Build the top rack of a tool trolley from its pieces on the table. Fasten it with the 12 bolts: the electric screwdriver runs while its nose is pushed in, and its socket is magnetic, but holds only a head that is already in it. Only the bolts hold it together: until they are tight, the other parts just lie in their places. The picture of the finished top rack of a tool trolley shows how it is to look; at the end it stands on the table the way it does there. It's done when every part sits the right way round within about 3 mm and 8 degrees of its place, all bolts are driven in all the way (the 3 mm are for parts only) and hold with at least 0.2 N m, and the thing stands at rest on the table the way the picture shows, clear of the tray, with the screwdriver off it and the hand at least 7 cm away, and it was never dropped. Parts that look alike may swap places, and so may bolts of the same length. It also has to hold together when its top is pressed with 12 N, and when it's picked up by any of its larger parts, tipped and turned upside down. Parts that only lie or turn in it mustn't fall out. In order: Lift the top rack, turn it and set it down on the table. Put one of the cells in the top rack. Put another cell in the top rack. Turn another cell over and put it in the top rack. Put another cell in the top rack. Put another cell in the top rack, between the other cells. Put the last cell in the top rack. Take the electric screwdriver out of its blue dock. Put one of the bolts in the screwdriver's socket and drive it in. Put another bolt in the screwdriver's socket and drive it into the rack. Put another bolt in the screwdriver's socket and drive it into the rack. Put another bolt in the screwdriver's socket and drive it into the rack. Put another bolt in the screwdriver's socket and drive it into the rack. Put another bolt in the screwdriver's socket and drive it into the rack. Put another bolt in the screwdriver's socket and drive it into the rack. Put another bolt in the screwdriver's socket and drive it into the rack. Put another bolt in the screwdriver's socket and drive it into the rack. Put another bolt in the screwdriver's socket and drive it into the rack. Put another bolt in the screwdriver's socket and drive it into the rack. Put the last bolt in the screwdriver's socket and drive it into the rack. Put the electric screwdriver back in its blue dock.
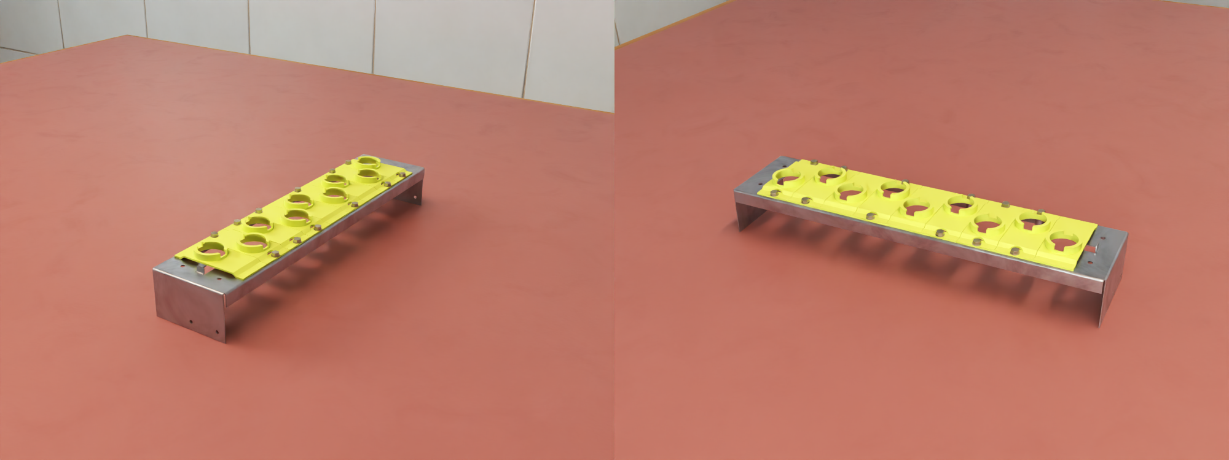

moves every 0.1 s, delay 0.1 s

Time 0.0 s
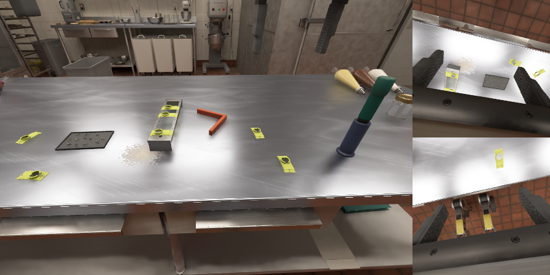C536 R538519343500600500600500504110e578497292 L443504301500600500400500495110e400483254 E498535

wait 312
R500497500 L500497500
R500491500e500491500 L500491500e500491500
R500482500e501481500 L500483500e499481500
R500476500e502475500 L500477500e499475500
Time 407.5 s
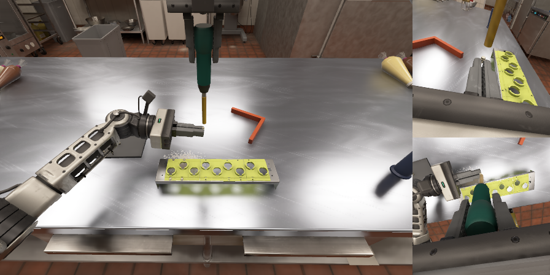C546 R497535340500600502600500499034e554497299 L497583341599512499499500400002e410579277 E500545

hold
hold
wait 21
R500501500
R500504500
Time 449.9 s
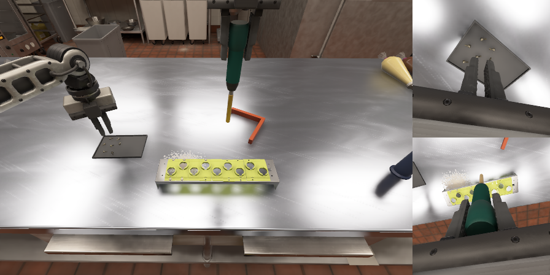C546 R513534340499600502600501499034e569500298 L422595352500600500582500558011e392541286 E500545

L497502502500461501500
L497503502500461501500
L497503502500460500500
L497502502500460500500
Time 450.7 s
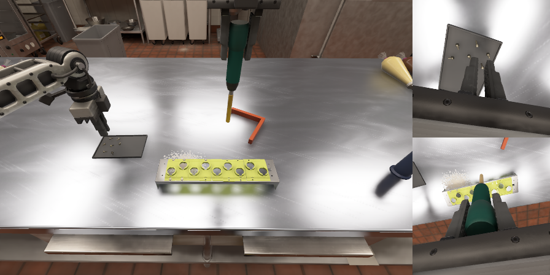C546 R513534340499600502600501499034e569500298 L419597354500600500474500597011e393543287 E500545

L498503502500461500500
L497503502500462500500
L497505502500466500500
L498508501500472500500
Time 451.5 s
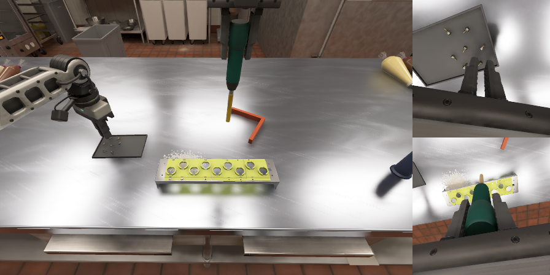C546 R513534340499600502600501499034e569499298 L418602355500600500414500550011e395546287 E500545

L500503500
hold
hold
hold
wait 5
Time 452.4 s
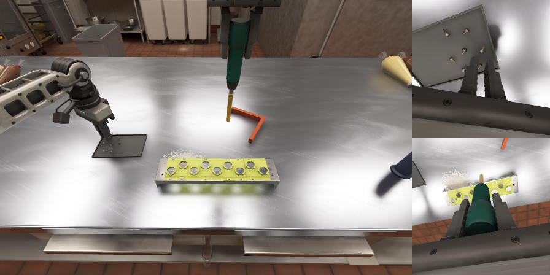C545 R514533340499600502600501499034e570499298 L419603355500600500414500550011e396547287 E500545

hold
L500501500
hold
L500503500
L500504501
L501505501
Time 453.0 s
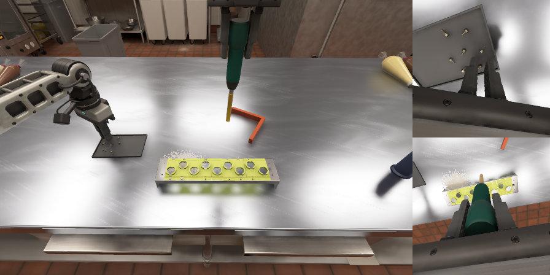C545 R514533340499600502600501499034e570499298 L419603355500600500414500550011e396547287 E500545

L501505500
L500505499
hold
L499501500
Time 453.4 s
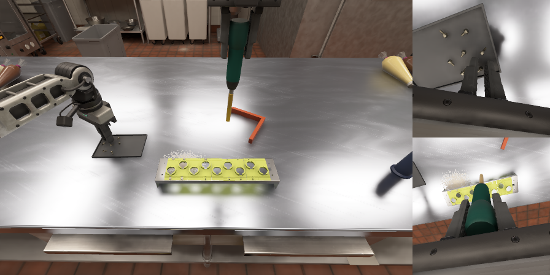C545 R514533340499600502600501499034e570499298 L419606355500600500414500550011e396548287 E500545

hold
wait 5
L500500500500500500497
hold
L500500500500500500497
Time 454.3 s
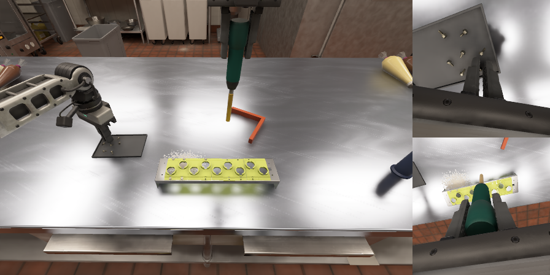C545 R514533340499600502600501499034e570499298 L419606355500600500414500550007e396548287 E500545

hold
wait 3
L501497500
L503495500e501502499
L508494499e506514499
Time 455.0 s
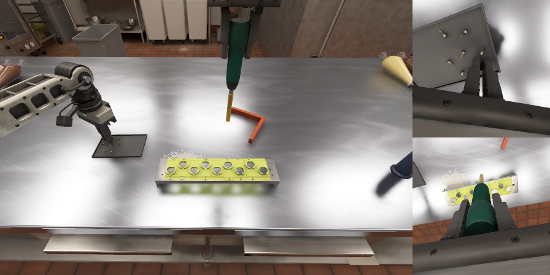C545 R514533340499600502600501499034e570499298 L419605356500600500414500550006e397548287 E500545

L515495497e513526499
L521498495e520534499
L525500494e525534499
L525501494e525529500
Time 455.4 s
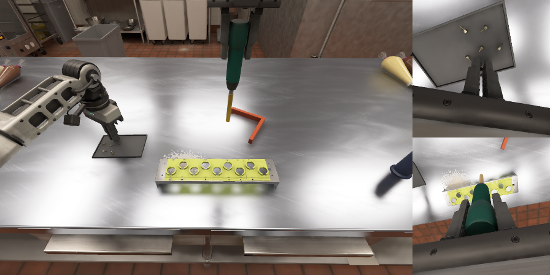C546 R513534340499600502600501499034e569499298 L426604354500600500414500550006e401559287 E500545

L522501495e523522500
L515504497
L508505498e507508499
L503505499
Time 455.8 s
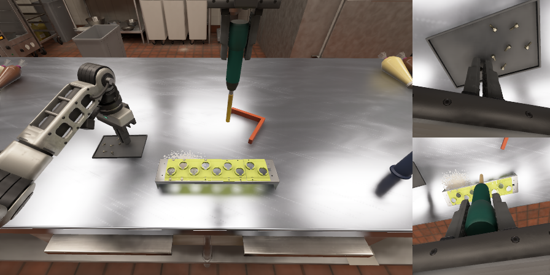C546 R513534340499600502600501499034e569500298 L434606352500600500413500550006e410570286 E500545

L501503500
L500502500
L500501500
hold
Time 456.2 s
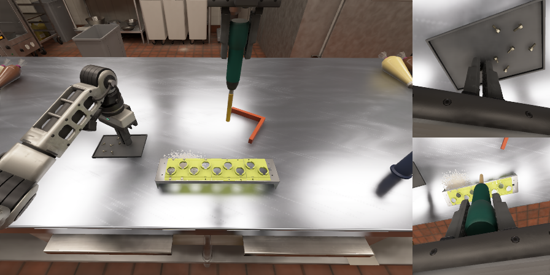C546 R513533340499600502600501499034e569499298 L434606352500600500414500550006e411570286 E500545

hold
hold
L500500500500500500506
hold
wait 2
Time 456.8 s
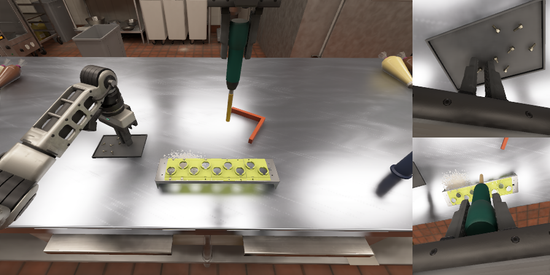C546 R513533340499600502600501499034e569499298 L434606352500600500414500550012e411570286 E500545

L500499500
L501497500500501500500
L502495501500503500497
L503494503500505500506
L504494505500508500500
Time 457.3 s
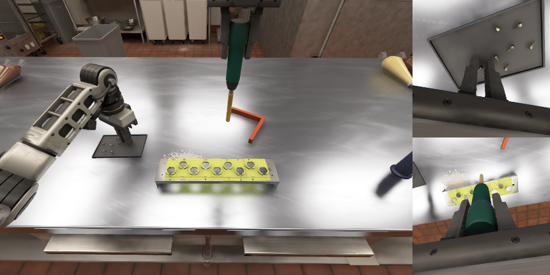C546 R513533340499600502600501499034e569499298 L435605352500600500415500552008e411569287 E500545

L505496506500510500500
L505498506501510500500
L503498505501508500500
L502499503500506500500
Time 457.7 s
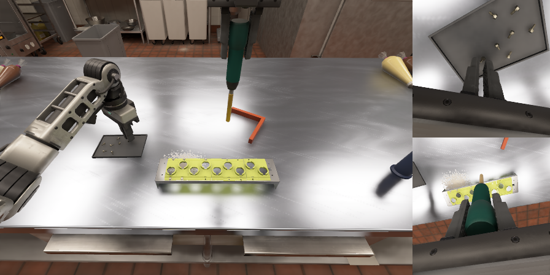C546 R513533340499600502600501499034e569499298 L437603355500600500423500564008e412566289 E500545

hold
hold
L500500500
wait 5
L500501500500502500500
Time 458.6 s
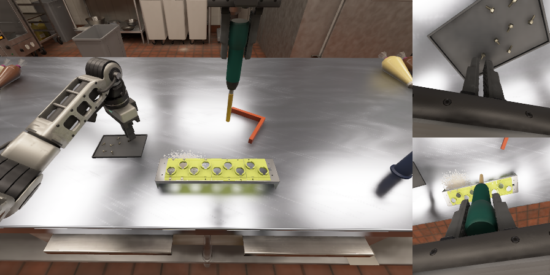C546 R513533340499600502600501499034e569499298 L437603356500600500426500567008e413566290 E500545

L500501500500506500500
L500502499500508500500
L500503499500510500500
L500505499500508500500
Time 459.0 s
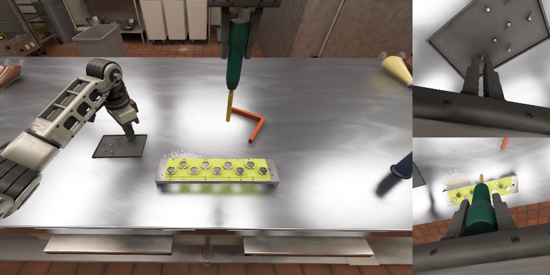C546 R513533340499600502600501499034e569499298 L437604355500600500434500575008e412566290 E500545

L500505500500504500500
L500505500
L501503500
L500502500
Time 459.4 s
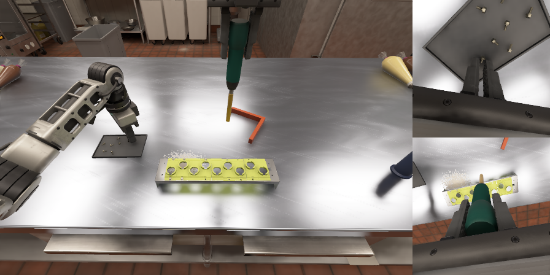C546 R513533340499600502600501499034e569499298 L437606355500600500437500578008e412566289 E500545

L500501500
hold
hold
hold
hold
hold
L500501500
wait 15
L500501500500500500497
hold
